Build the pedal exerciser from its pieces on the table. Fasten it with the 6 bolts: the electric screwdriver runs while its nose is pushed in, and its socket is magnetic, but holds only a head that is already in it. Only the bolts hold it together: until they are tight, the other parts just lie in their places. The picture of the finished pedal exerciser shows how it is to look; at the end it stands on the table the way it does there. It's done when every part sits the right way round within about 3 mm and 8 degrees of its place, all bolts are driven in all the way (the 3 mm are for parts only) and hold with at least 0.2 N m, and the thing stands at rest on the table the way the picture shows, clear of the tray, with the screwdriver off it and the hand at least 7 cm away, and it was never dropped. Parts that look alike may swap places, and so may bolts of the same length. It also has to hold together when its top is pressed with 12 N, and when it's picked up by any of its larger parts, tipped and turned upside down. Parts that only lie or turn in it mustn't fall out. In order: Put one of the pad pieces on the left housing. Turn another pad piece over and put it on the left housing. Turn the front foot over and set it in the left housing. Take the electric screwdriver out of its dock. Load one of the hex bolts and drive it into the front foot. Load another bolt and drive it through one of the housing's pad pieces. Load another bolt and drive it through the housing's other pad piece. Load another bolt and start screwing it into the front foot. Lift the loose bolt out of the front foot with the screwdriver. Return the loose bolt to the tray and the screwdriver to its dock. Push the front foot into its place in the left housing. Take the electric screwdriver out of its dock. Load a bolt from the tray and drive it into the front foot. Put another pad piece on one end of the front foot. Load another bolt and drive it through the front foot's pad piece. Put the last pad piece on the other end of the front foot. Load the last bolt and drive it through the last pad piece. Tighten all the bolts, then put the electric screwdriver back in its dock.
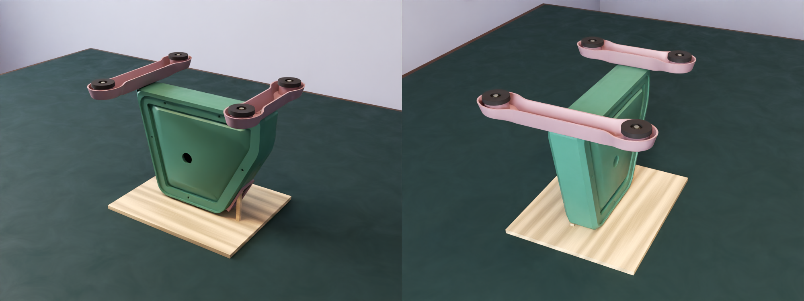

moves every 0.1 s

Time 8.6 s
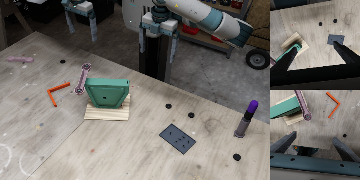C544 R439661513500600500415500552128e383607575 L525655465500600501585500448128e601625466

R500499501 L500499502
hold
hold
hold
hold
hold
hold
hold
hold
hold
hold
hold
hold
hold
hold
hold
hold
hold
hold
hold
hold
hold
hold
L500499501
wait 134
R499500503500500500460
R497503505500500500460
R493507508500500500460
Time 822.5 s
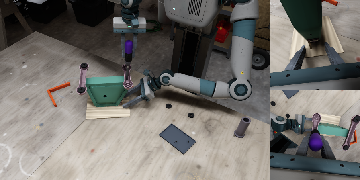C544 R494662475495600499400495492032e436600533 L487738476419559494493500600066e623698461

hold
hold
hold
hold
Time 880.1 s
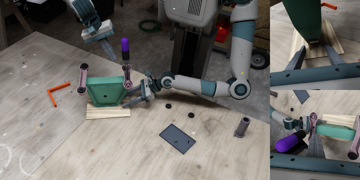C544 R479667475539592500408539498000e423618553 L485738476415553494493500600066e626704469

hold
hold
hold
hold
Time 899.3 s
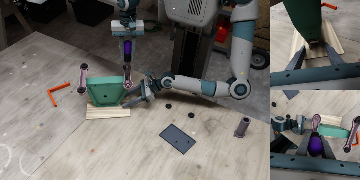C544 R493665475498600499400498491033e434603534 L485738476415553494493500600066e626705470

hold
R499501501
R499497501
R499496500
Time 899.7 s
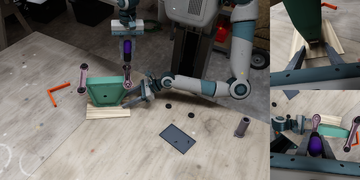C544 R493664475498600499400498492033e434603534 L485738476415553494493500600066e626705470

R499497500
hold
hold
hold
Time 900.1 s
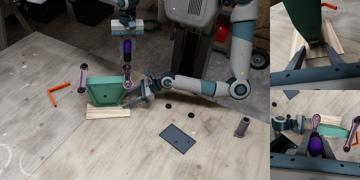C544 R493664474498600499400498491033e434602534 L485738476415553494493500600066e626705470

hold
hold
hold
hold
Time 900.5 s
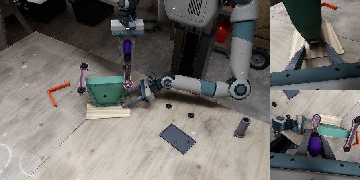C544 R493664474498600499400498491033e434602534 L485738476415553494493500600066e626705470

hold
hold
hold
hold
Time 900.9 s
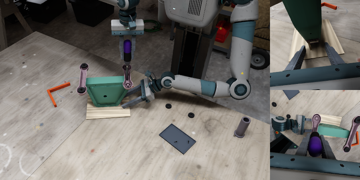C544 R493664474498600499400498491033e434602534 L485738476415553494493500600066e626705470

hold
hold
hold
hold
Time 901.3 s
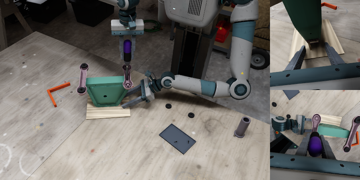C544 R493664474498600499400498491033e434602534 L485738476415553494493500600066e626705470

R499499500
R499502501
R499505501
R499507501
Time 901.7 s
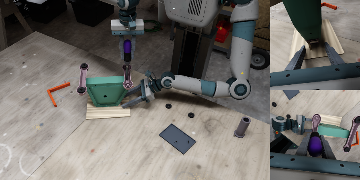C544 R493665475498600499400498491033e434603534 L485738476415553494493500600066e626705470

R499509500
hold
hold
hold
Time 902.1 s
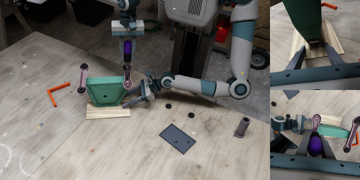C544 R493665474497600499400497491033e434603534 L485738476415553494493500600066e626705470

hold
hold
R499504501
R498500501
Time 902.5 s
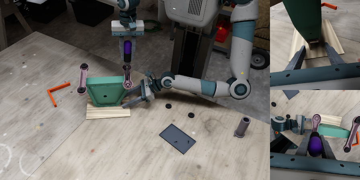C544 R493665474497600499400497491033e434603534 L485738476415553494493500600066e626705470

R498496501
R498495500
hold
R499498500
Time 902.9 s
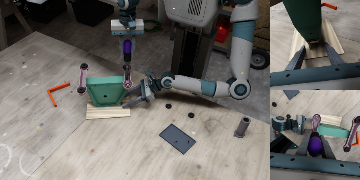C544 R493664474498600499400498491033e434603534 L485738476415553494493500600066e626705470

hold
hold
hold
hold
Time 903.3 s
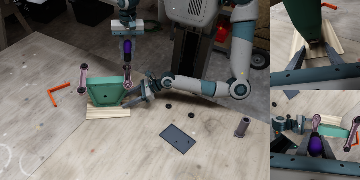C544 R493664474498600499400498491033e434603534 L485738476415553494493500600066e626705470

hold
hold
hold
hold
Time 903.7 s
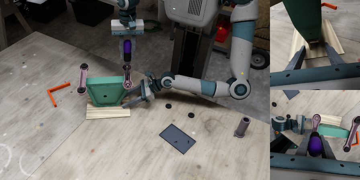C544 R493664475498600499400498491033e434603534 L485738476415553494493500600066e626705470

hold
hold
hold
hold
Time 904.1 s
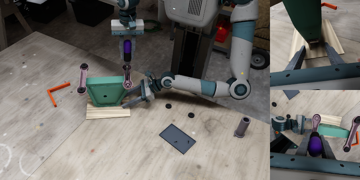C544 R493664475498600499400498491033e434603534 L485738476415553494493500600066e626705470

hold
hold
R499500501
R499503501
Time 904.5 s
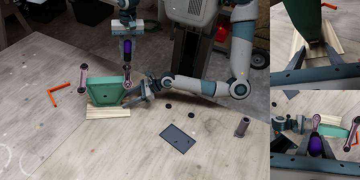C544 R493664475498600499400497491033e434603534 L485738476415553494493500600066e626705470

R499506501
R499508501
hold
R499507500
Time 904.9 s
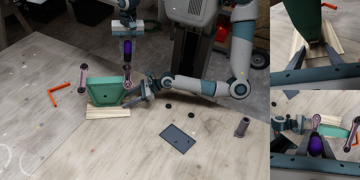C544 R493665475497600499400497491033e434603534 L485738476415553494493500600066e626705470

hold
hold
hold
hold
